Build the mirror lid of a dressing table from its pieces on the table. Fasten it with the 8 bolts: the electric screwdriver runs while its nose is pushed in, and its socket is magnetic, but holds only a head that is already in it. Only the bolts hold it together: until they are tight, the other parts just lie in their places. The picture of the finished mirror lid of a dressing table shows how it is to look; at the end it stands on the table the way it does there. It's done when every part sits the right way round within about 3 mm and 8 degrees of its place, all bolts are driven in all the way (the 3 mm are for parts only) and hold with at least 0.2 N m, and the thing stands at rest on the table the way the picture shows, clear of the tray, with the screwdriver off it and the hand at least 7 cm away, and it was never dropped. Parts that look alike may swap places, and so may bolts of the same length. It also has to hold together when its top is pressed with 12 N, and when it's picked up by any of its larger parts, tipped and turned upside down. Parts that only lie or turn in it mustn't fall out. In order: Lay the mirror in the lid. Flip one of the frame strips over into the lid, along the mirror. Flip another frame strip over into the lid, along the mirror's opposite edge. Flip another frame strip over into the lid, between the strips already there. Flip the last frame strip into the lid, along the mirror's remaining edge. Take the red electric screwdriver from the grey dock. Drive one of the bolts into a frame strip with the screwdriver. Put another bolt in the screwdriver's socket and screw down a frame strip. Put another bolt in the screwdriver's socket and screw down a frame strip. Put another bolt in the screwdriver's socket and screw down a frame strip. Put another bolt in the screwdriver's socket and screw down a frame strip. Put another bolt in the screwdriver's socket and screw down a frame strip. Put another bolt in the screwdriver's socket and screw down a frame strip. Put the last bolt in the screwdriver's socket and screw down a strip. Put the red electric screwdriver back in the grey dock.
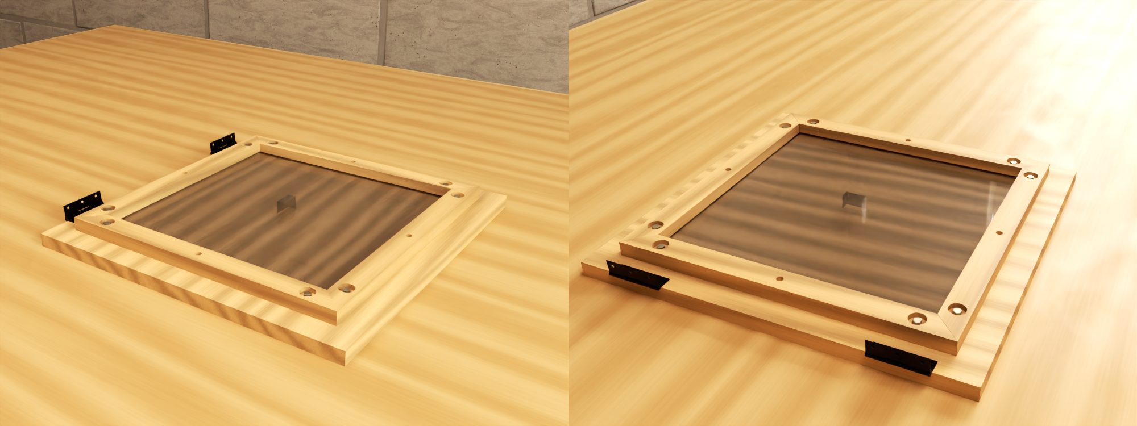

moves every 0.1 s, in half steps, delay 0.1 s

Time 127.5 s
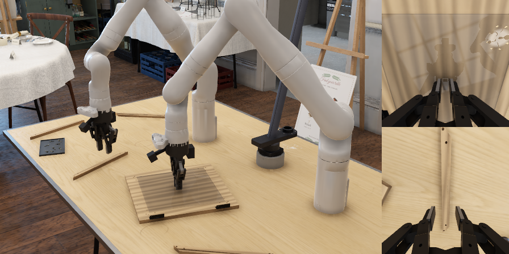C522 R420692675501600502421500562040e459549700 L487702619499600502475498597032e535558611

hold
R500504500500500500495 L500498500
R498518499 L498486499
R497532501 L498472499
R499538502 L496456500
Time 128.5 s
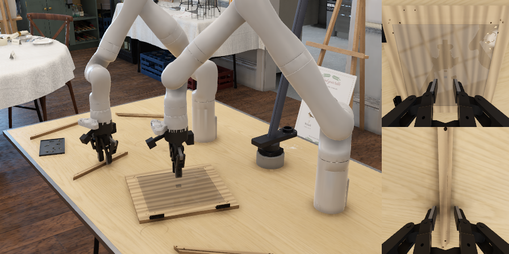C522 R420703675501600502421500562035e452555697 L486689619498600502475498597031e542553609

hold
R500498500499500502465
hold
R500500500500500500500
hold
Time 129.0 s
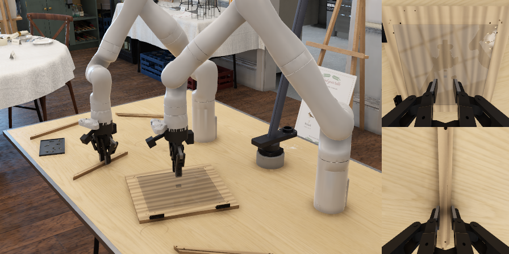C522 R420703676501600502421499562019e453555697 L486689619499600502475498597031e542552609

hold
hold
hold
hold
hold
hold
R500500500
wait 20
L500500500500500500515
R500486500 L497496496505498503500
R500468500 L496492495511496509500
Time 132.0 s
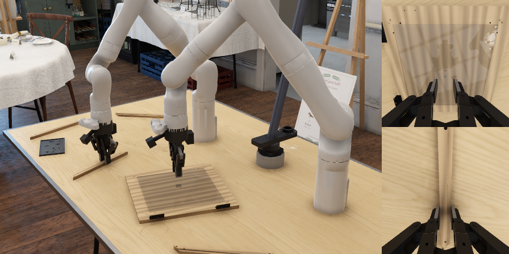C522 R420703676501600502421500562019e452555697 L486689619499600502475498597034e542552609

R506442494495500497500 L491484491522494514500
R516426488490502492500 L490478490532492520500
R527432476482504488500 L485474482536490522500
R541456468475506479500 L487474486535492519500
R547474464470508476500 L487476486533494518500
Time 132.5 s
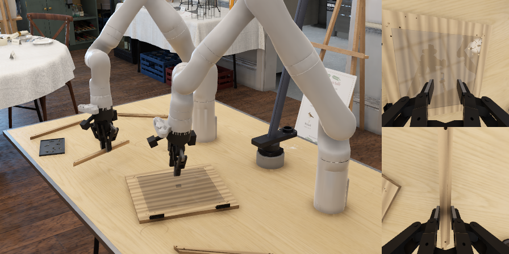C522 R424688672507599492423510563019e459547709 L483685616483595525472471591046e549547587

R546474462468508475500 L488478484533494518500
R546476462468508475500 L488480484534492517500
R547476460468508475500 L488480484534492517500
R550478459467506473500 L487478486534494517500
R551476457465506472500 L488478484536494518500
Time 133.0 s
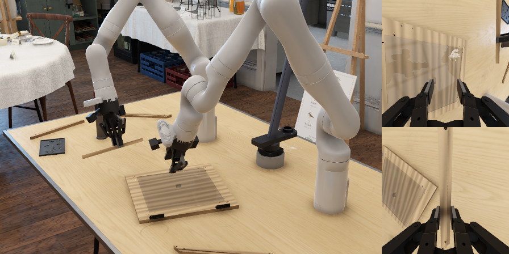C522 R436682663524592468431539561019e455548721 L481679613468583546473445579046e553550561

R554476457465508469500 L487476486538494519500
R557470451462508465500 L485472482544494520500e540616321
R564466446457508462500 L482468483549494523500
R566462443456508460500 L482466479552492522500
R569460442456508460500 L484464480552494522500
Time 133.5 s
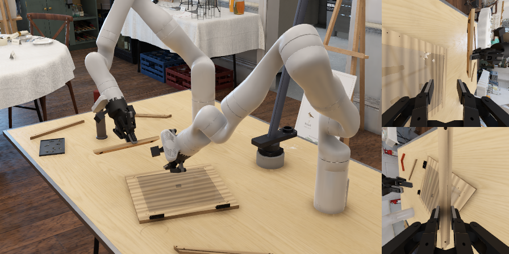C522 R453673649546562437454578543019e438561740 L477672609452551571482415549046e565583511

R568458444456506460500 L483464477552496522500
R565458445457504458500 L482466479552496522500
R563462448459504459500 L482470483548496520500
R561466456463504463500 L483474490540498518500e513642473
R545474468473502474500 L482482508525500512500
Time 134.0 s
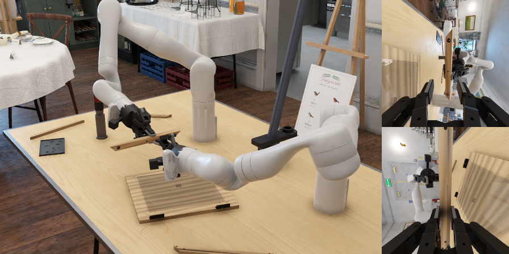C522 R468664635557520421485598514019e420587749 L472663605444511582496401511046e574620494

R528484479483502481500 L482492520511500504500
R515492490
R505498498497500496500 L496500503
hold
R500500500
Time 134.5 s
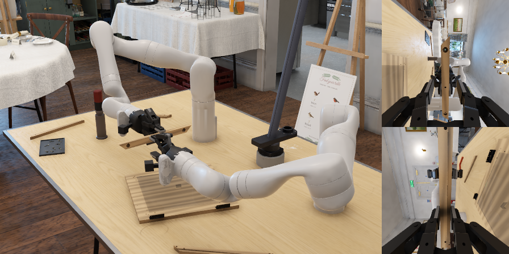C522 R475660630558500418499600500019e412605750 L469661607443499582501400499046e572632493

hold
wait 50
L499500502502500501491
L492500514
L483502527500500500500
L479500534
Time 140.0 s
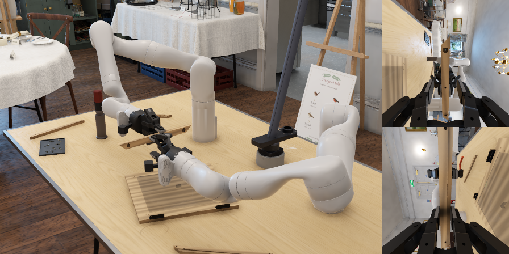C522 R475660630558500419499600500019e412605750 L468661608443498582502400499045e571634494

L479500530500498500500
L482500529
L485500523
L490498513
hold
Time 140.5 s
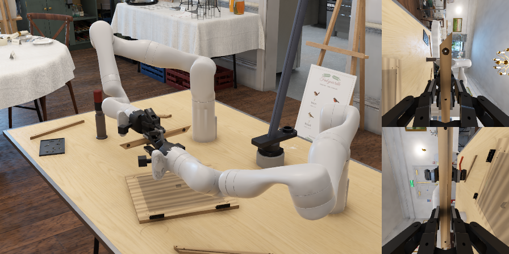C522 R475660630558500419499600500019e412605750 L463661616443498582502400499037e564639496

L500500500
L500500500500500500463
L500500500
hold
hold
